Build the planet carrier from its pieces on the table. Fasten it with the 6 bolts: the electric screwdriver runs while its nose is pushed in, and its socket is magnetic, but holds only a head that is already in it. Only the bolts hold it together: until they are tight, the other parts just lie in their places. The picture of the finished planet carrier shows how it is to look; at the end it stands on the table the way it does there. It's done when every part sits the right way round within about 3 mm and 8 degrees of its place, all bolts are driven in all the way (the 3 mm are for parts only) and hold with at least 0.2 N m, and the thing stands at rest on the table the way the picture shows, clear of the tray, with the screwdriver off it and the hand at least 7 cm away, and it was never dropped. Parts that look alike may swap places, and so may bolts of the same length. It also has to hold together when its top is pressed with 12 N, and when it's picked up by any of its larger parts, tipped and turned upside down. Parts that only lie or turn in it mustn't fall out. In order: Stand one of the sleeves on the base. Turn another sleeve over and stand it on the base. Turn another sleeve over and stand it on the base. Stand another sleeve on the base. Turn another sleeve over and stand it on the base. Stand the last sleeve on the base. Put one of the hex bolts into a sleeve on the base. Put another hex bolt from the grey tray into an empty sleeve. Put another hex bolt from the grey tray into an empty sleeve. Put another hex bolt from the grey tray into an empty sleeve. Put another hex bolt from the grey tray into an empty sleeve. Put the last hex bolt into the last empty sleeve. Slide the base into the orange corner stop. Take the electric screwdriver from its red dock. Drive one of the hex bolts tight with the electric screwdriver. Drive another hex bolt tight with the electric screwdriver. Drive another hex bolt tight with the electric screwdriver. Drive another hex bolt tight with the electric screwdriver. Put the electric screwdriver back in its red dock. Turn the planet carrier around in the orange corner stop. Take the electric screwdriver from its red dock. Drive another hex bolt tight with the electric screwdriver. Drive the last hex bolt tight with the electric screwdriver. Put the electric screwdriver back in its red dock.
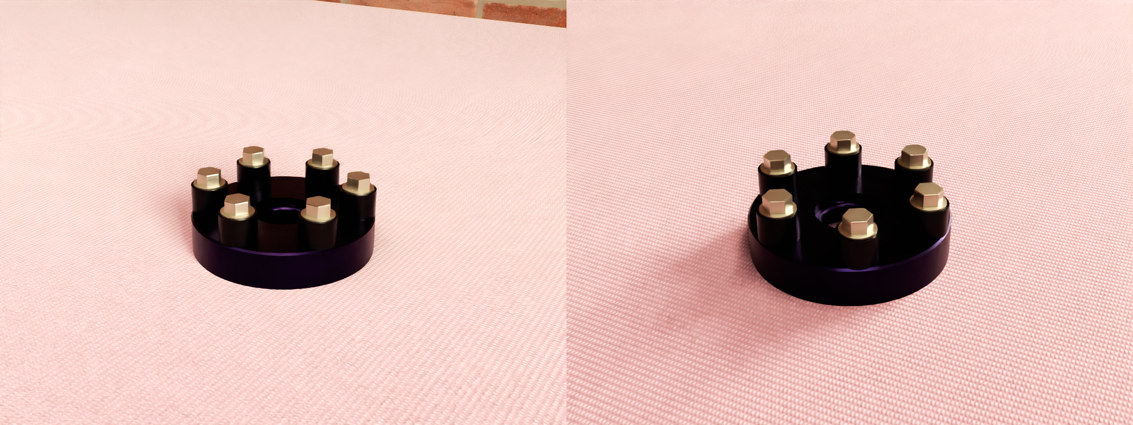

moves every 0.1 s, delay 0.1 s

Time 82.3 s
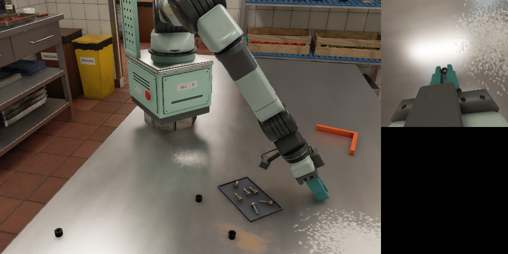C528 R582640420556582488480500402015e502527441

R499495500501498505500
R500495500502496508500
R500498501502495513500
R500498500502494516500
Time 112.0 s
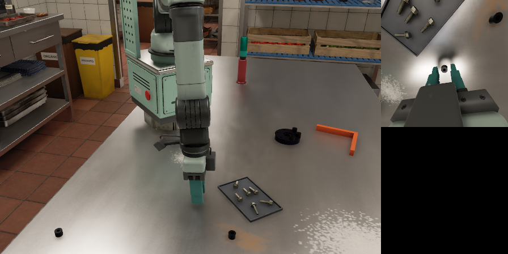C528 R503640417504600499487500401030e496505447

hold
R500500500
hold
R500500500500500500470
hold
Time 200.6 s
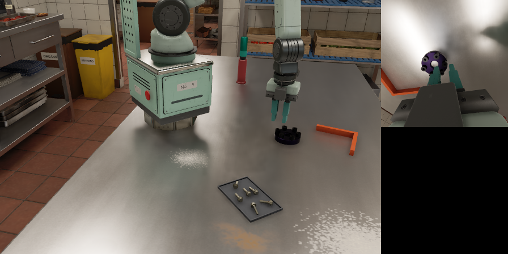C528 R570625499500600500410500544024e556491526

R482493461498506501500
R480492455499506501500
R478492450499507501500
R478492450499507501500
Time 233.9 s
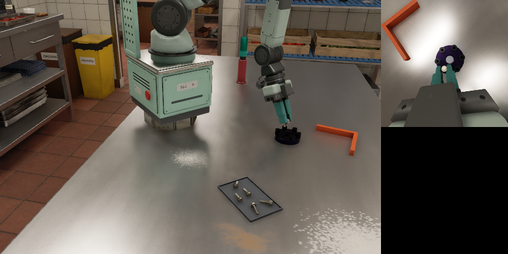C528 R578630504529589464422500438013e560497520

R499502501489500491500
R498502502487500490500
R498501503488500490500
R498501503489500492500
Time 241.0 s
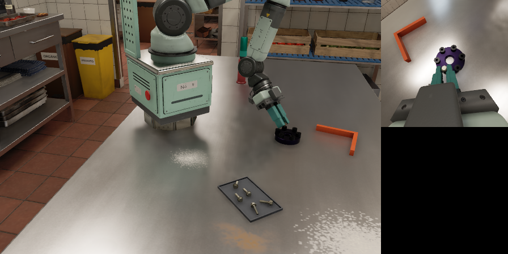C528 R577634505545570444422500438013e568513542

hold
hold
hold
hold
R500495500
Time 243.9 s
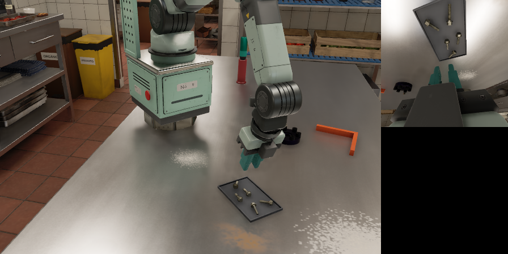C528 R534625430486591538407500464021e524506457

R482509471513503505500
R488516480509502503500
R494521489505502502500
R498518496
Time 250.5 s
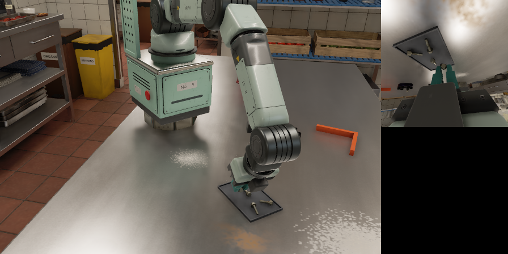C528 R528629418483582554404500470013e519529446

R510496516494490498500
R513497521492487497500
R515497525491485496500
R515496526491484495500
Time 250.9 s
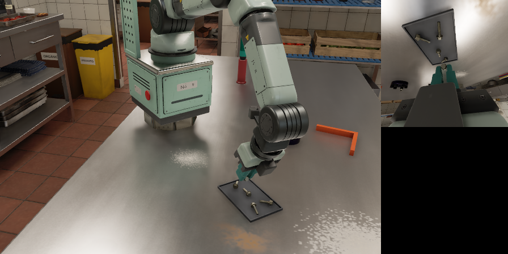C528 R533626426479588543410500456014e526514454

R516496527490484494500
R516497527491484493500
R517498527491484493500
R516498526492485493500
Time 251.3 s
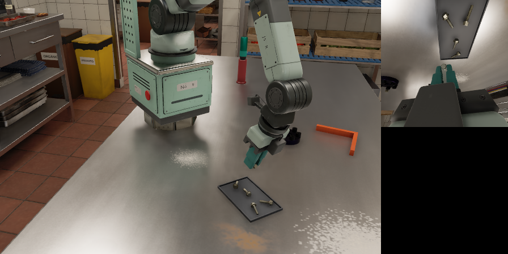C528 R539625436478594527422500438013e529504462

R516497526493484492500
R516497527493484491500
R516497526493484491500
R516497526494484491500
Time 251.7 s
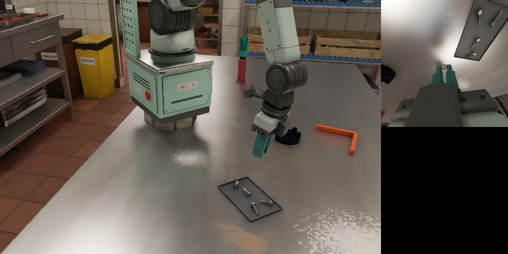C528 R546624447485598512438500422013e532494471

R516497526495484491500
R515498526495485491500
R515498527496485490500
R516497527496484489500
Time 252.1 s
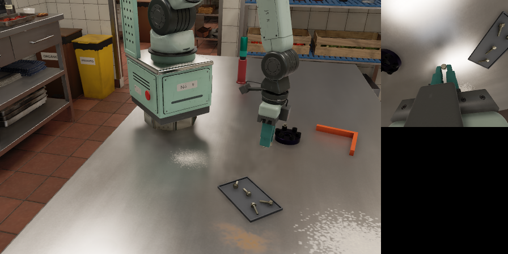C528 R553623459498600500460500408013e533487479

R516497527497484489500
R517498527497484489500
R517498526498484489500
R516497526499484489500
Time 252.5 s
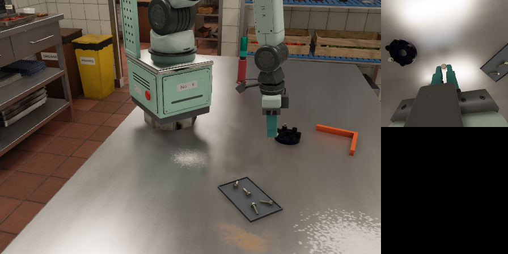C528 R559622469513599497480500402013e532485481

R515497526500484489500
R516498527500484489500
R515498526500485489500
R515499525501485489500
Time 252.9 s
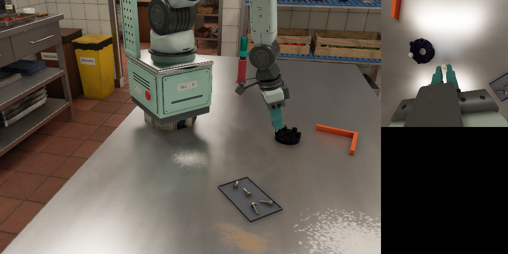C528 R567621482530595502506500400013e531486479

R513503522502486491500
R511509517502489493500
R507516511501493495500
R503519506501497497500
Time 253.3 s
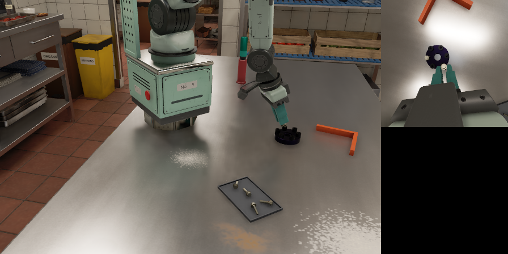C528 R571622490540591509523500403013e531489475

R501515502
R501509500
hold
hold
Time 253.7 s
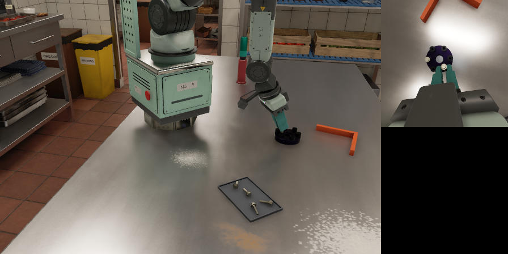C528 R572629491542590511525500403013e535496472

hold
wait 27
R499502501
R499505501
R500505501
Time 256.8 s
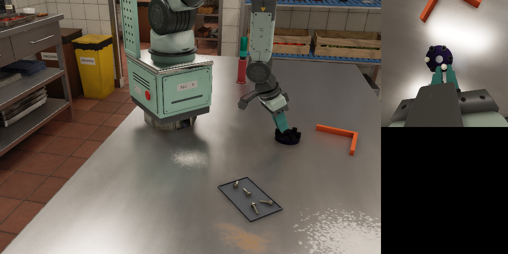C528 R572629492542590511525500403013e536497472

hold
R500501500500499498500
R501501499501499496500
R500502499502500492500
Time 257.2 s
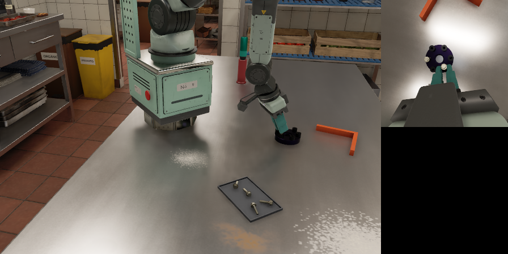C528 R572631492543589512526500403013e536499470

R499502500503500488500
R498502500504500485500
R498501500504500485500
R497501499504500486500
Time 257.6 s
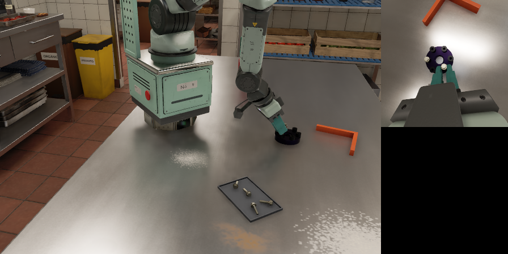C528 R572631491558580515526500403013e529507459

R497501499504500487500
R499502499502500492500
R500502500
hold
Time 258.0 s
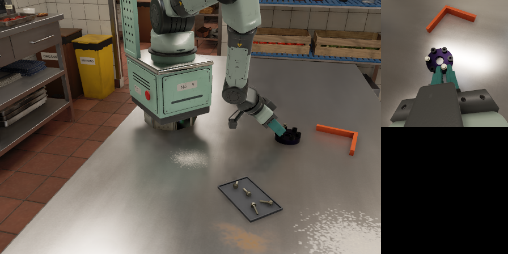C528 R571632491569570518526500403013e523514452

hold
hold
hold
Re524494517
hold
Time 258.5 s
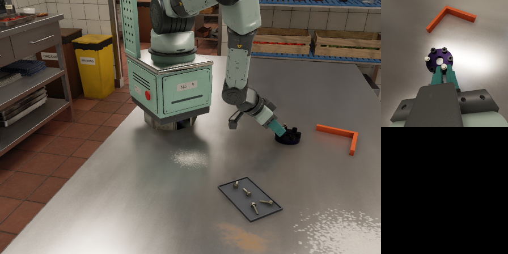C528 R571632491569570518526500403013e523515452

R500500500
R499502500
R500504501
R500505500
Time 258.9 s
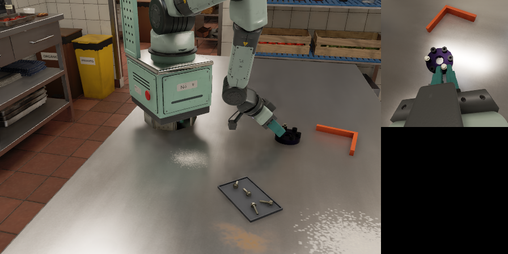C528 R571633491569570518526500403013e529513456

R500505500
R500505500
R500504500
hold
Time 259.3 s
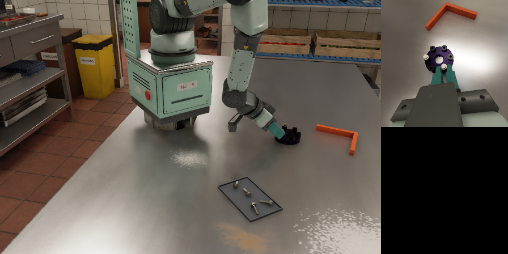C528 R571635491569570518526500403013e530516456

hold
hold
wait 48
R500500500500500500515
R500500500500500500508
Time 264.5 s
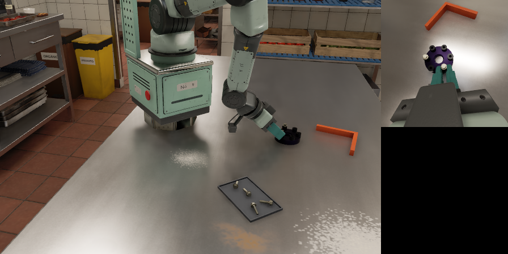C528 R571635491569570518526500403016e530516456

hold
hold
R500499500
R500493500
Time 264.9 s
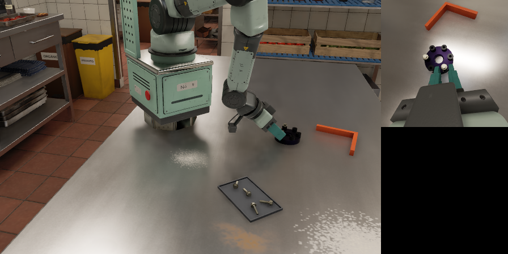C528 R571635491569570518526500403021e530516456

R500485500
R500476500
R499472499500501500500
R497480496500503502500
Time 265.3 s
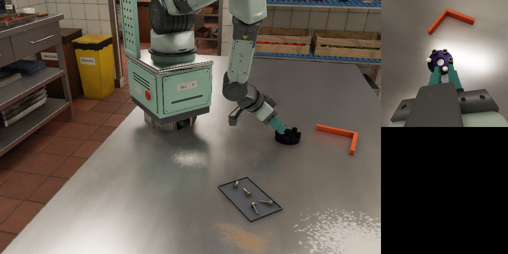C528 R571626491569570518525500403021e527506459

R495491491499506505500
R493499486499509509500
R491500481498512511500
R489501478498513512500
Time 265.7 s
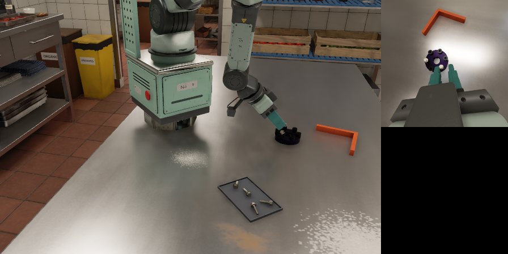C528 R568624485562578509513500401021e527498464

R488501477499514513500
R488501476500514514500
R488501477500514514500
R488501477501514514500
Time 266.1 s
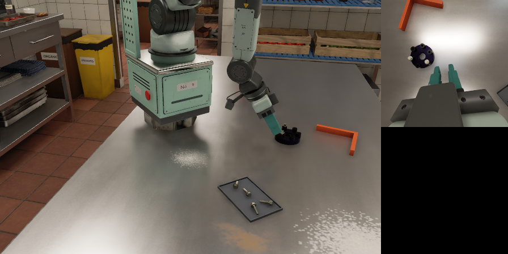C528 R563624477549587498496500400021e528493469

R488501477502515514500
R488500477502515514500
R488500478503514513500
R488500477504514513500
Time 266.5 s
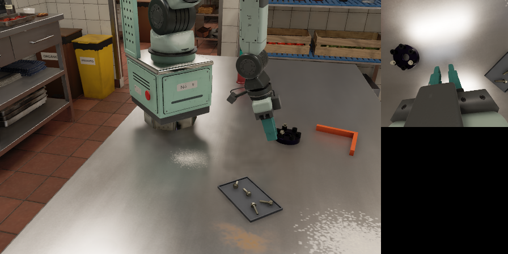C528 R558624466527596492472500404021e528488475

R487501477504514513500
R488501477505514513500
R488501477506514513500
R487501476507514512500
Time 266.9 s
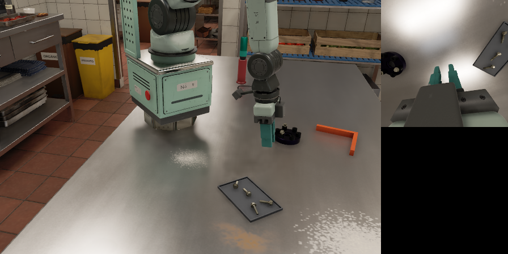C528 R553625458510599495455500411021e529488475

R487501477507514512500
R487501477507514511500
R487501477508514511500
R487501477509514510500
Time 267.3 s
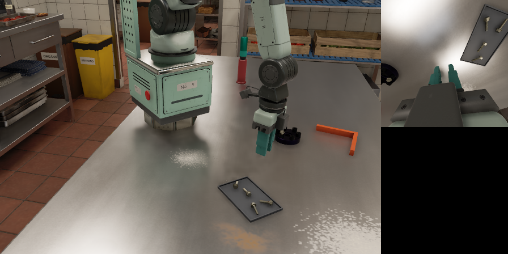C528 R547625447491599507436500423021e528493469

R488501477509514510500
R488502476510514510500
R488502477510514509500
R487501477511515508500
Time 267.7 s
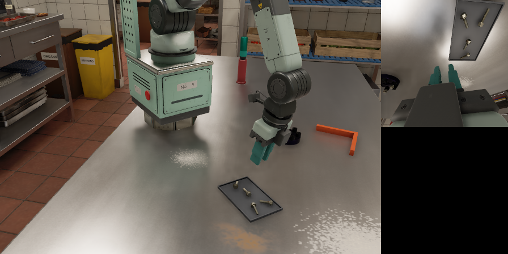C528 R543626438482596522423500436021e528500463

R488501478511514507500
R487501476511514507500
R488502478511514507500
R490506481510512505500
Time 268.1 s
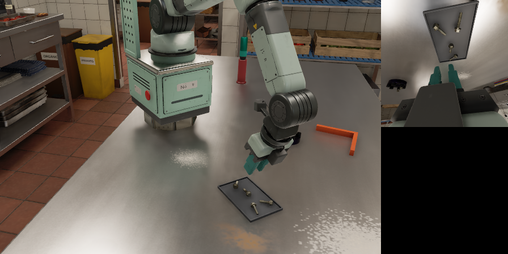C528 R537626427479587544410500456021e524516452

R492511485509510503500
R494517490506506502500
R497521495503503501500
R498517498
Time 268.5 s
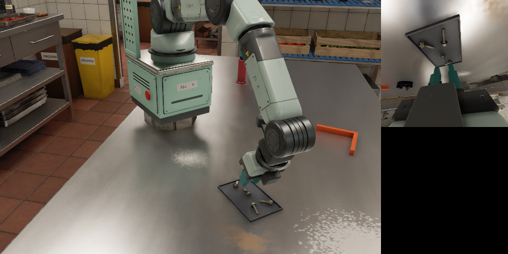C528 R534632422481582554406500466021e522530447

R499510499
hold
hold
hold
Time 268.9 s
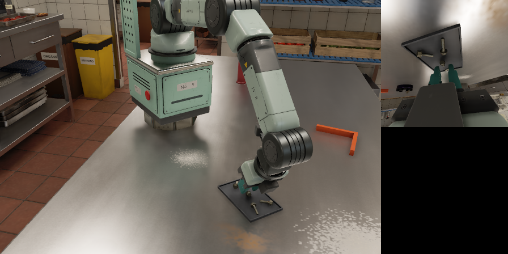C528 R534635422481582554406500466021e521532446

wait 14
R501501500
R502503501500499500500
R502505502
R501505501500499500500
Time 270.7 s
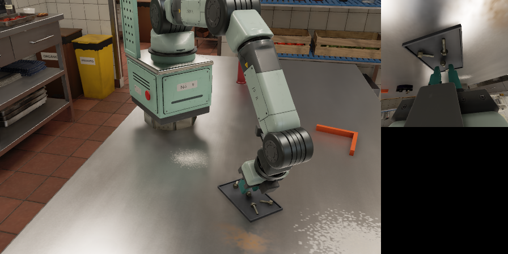C528 R535636422480582554406500465021e522533446

R500505500
R500506500
R500506500
R500504500
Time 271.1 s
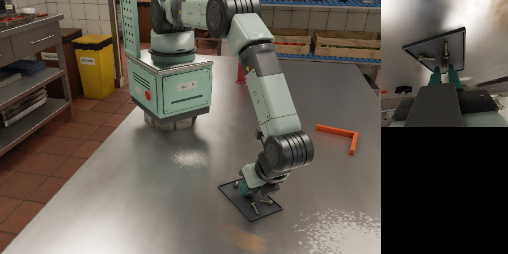C528 R535638423480582554407500464021e522535446

R500503500
R500503500
R500503500
R500500500
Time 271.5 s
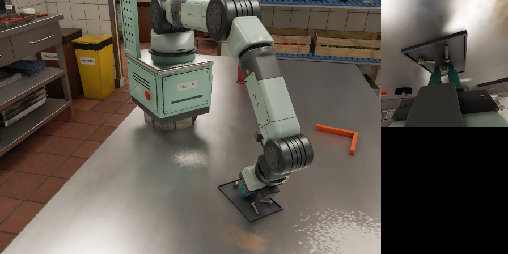C528 R535639423480582554406500465021e522536446

hold
hold
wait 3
R500500500500500500479
hold
